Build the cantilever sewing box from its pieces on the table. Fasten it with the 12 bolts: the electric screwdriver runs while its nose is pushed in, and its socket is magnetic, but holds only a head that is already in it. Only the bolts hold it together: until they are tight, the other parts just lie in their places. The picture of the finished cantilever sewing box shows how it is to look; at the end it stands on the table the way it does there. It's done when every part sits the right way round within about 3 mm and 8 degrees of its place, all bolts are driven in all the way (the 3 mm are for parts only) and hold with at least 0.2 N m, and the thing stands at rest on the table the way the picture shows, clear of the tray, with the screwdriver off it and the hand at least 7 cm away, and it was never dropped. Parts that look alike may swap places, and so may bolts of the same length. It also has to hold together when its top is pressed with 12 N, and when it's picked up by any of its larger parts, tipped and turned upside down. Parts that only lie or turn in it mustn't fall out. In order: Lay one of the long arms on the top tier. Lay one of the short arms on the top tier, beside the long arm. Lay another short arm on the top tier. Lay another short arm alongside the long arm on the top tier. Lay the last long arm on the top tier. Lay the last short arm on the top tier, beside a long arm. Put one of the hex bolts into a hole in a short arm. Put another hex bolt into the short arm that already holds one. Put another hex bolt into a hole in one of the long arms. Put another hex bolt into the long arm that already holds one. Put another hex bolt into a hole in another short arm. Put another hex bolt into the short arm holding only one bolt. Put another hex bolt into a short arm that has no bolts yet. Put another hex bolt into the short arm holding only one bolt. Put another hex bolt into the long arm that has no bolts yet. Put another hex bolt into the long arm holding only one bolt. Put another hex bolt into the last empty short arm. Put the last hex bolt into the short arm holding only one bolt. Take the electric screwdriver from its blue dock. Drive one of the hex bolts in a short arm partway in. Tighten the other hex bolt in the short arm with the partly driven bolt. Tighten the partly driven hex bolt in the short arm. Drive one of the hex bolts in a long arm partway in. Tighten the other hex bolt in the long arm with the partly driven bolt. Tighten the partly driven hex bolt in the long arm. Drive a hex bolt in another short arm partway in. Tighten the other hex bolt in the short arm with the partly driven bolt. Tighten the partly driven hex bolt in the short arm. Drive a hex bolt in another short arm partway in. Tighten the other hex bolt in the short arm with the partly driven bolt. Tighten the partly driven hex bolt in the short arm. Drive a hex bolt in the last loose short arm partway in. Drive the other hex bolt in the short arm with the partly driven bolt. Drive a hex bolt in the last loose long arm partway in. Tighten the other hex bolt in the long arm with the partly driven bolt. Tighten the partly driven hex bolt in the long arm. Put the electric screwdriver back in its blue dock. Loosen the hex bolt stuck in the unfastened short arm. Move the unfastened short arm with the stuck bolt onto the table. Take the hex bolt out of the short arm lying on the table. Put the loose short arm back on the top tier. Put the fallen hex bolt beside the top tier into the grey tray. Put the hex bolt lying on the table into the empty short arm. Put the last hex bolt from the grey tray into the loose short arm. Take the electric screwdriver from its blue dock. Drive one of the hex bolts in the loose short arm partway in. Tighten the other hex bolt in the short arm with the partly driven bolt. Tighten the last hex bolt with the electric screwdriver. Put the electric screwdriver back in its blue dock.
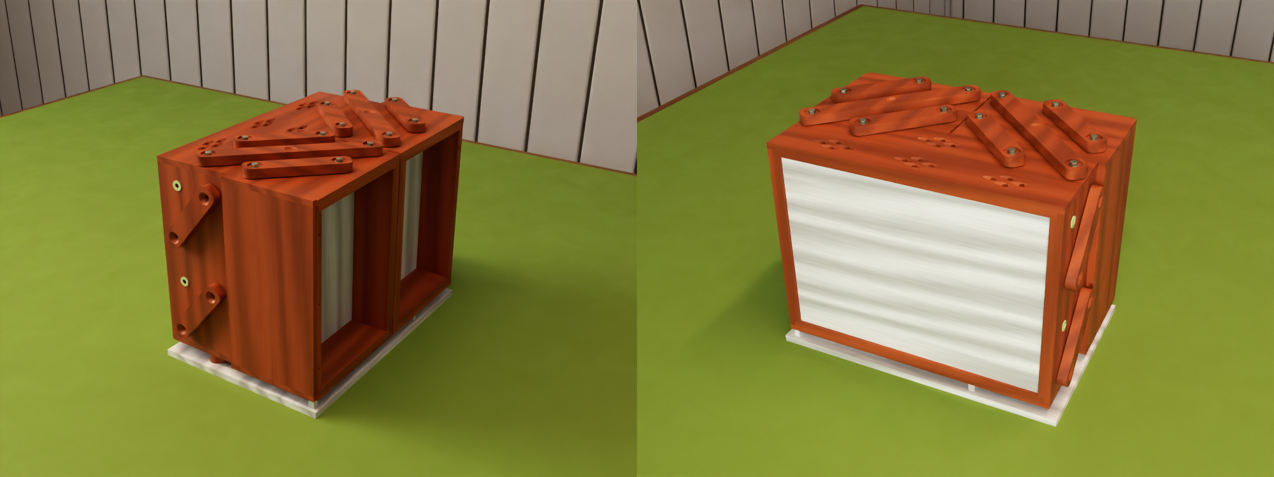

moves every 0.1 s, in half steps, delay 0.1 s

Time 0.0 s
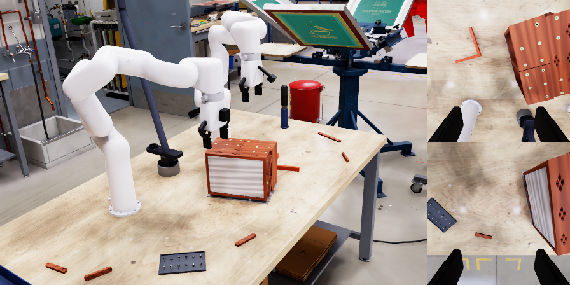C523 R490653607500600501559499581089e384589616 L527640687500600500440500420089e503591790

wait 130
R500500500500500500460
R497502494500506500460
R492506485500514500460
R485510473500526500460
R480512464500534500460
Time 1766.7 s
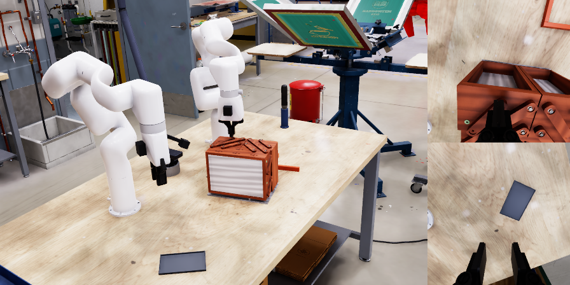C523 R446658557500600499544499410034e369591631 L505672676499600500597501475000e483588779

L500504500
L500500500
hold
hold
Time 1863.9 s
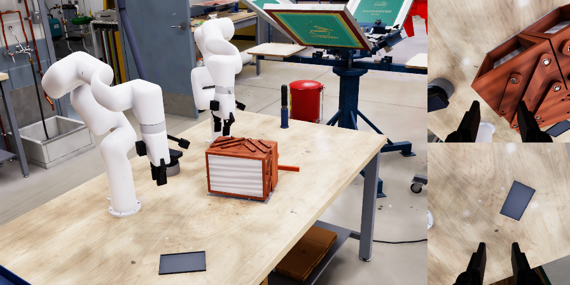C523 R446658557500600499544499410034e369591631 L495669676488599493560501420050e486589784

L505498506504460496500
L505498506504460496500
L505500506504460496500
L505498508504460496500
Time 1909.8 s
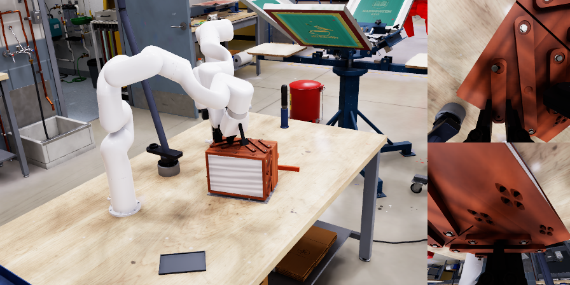C523 R502672659479587545409499459000e412588631 L490675672500600501523501403017e487587776

hold
hold
R500514500
hold
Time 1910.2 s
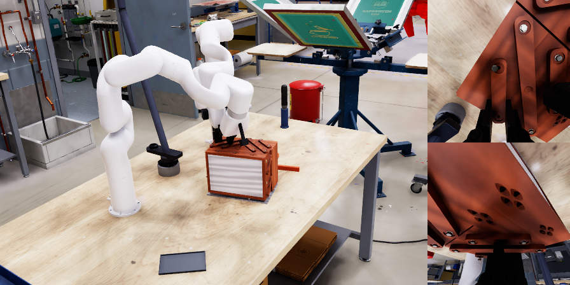C523 R502672659479587545409499459000e412588631 L490675672500600501523501403017e487587776

R500516500
hold
hold
hold
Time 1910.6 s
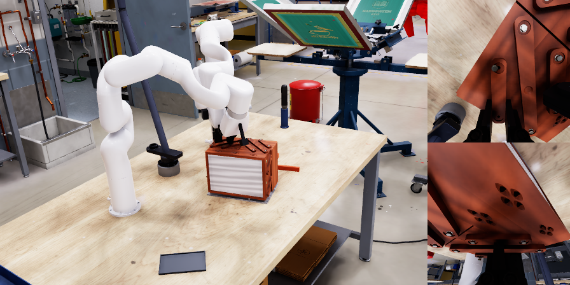C523 R502672659479587545409499459000e412588631 L490675672500600501523501403017e487587776

hold
hold
hold
hold
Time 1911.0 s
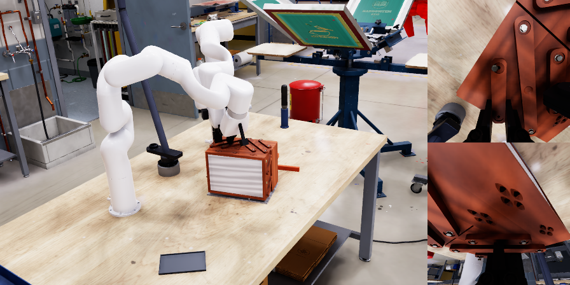C523 R502672659479587545409499459000e412588631 L490675672500600501523501403017e487587776

hold
hold
hold
hold
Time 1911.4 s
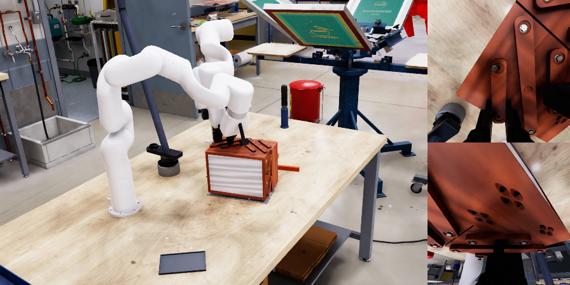C523 R502672659479587545409499459000e412588631 L490675672500600501523501403017e487587776

hold
hold
hold
hold
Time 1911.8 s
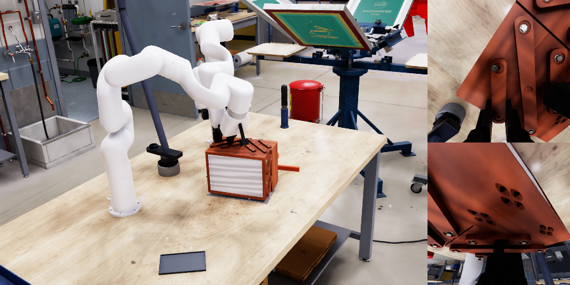C523 R502672659479587545409499459000e412588631 L490675672500600501523501403017e487587776

hold
hold
hold
hold
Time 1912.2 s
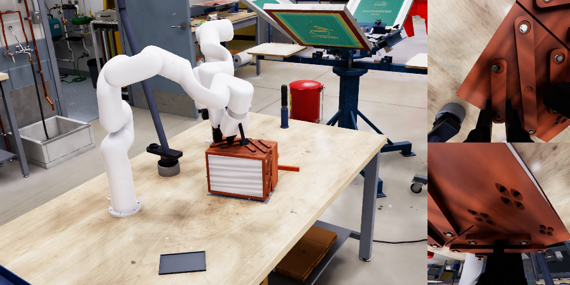C523 R502672659479587545409499459000e412588631 L490675672500600501523501403017e487587776

hold
hold
hold
hold
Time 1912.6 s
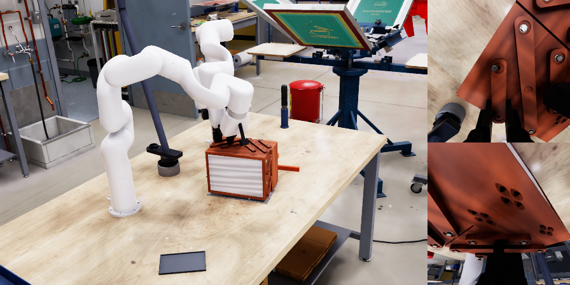C523 R502672659479587545409499459000e412588631 L490675672500600501523501403017e487587776

L500498500500500502500
L500498500498500504500
L500498500498500504500
L500498500
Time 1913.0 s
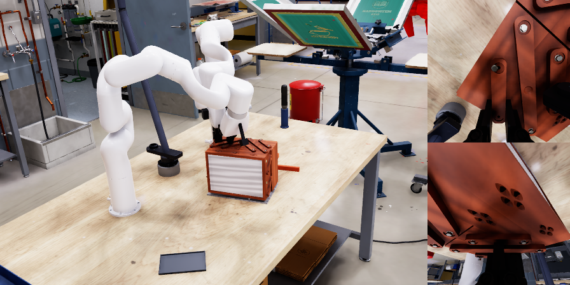C523 R502672659479587545409499459000e412588631 L490675672499600500523501403017e488587776

L500498500500500504500
hold
hold
hold
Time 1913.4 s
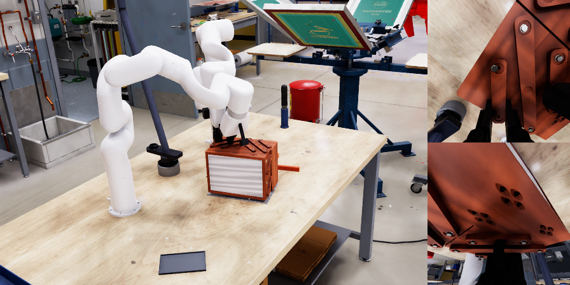C523 R502672659479587545409499459000e412588631 L490675672497600500523501403017e488587776

hold
hold
L500498500
hold
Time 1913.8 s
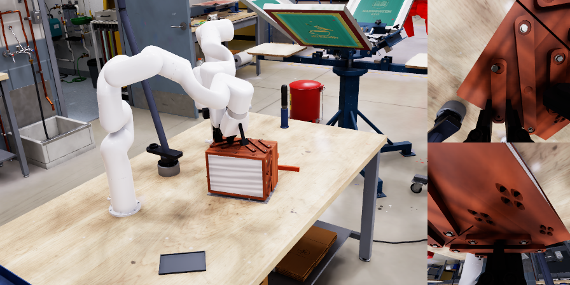C523 R502672659479587545409499459000e412588631 L490675672497600500523501403017e488587776

hold
hold
hold
hold
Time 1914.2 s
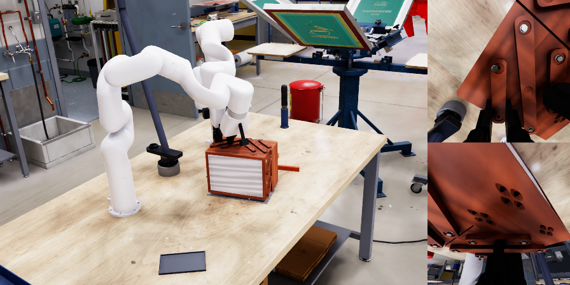C523 R502672659479587545409499459000e412588631 L490675672497600500523501403017e488587776

hold
hold
hold
hold
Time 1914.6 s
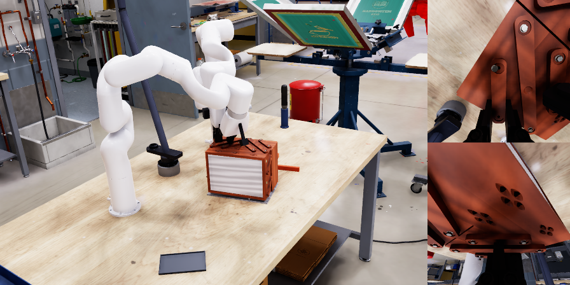C523 R502672659479587545409499459000e412588631 L490675672497600500523501403017e488587776

hold
hold
hold
hold
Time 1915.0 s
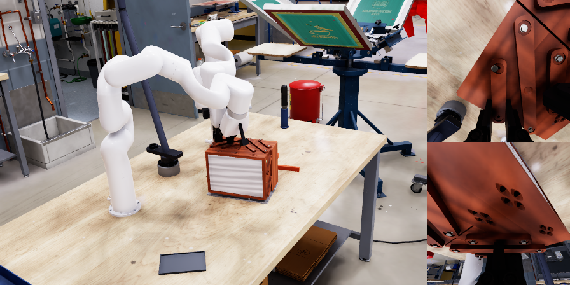C523 R502672659479587545409499459000e412588631 L490675672497600500523501403017e488587776

hold
hold
hold
hold
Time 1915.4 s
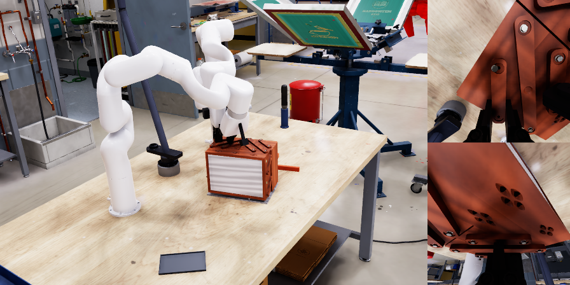C523 R502672659479587545409499459000e412588631 L490675672497600500523501403017e488587776

hold
L500498500498500502500
L500496500
L500496500498500504500
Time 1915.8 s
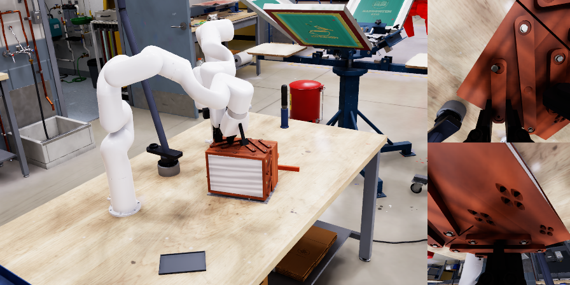C523 R502672659479587545409499459000e412588631 L490675672496600500523500403017e488587776

L500496500
L500496500498500504500
L500494500498500504500
hold
